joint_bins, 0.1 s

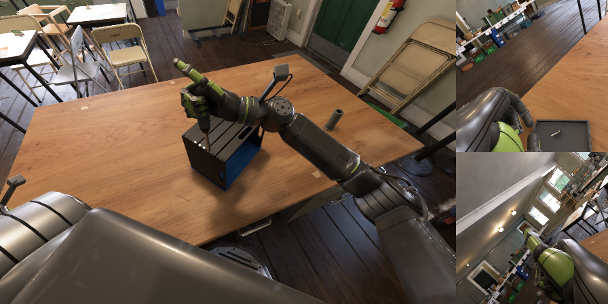R joints 61 7 -66 95 138 -33 16, 300 218 397, -83 55 9, 56 81 17, 0, tips 64 95 80, 22 34 62, 6 32 58, -11 29 54, -28 42 70. L joints -29 11 80 106 9 -66 44, 4 711 39, 13 21 -97, 29 -94 -17, 2, tips 17 -35 107, 18 -59 108, 6 -43 74, -10 -40 66, -22 -39 60. Torso joints 408. Base. Camera 89 28 608, 56 20 -80, 35 -94 0

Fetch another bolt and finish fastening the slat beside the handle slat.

129 128 128 128 128 128 129 0 128 128 128 128 128 128 128 128 128 128 128 128 128 128 128 127 129 127 126 131 131 126 5 128 128 128 128 128 128 128 128 128 128 128 128 128 128 128 128 128 128 128
